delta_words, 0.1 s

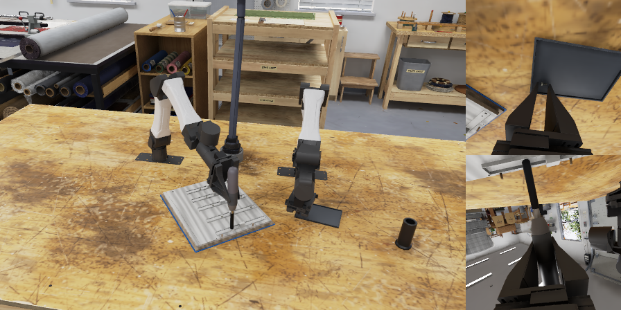R 13 658 914, 53 29 -80, 84 0 55, 31. L 252 780 1009, 0 100 1, 91 0 -42, 18. Camera 798, 1 49 87, 100 -2 0

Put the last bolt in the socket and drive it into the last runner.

R tipaway 0 close 4 L left 1 up 6 ccw 1
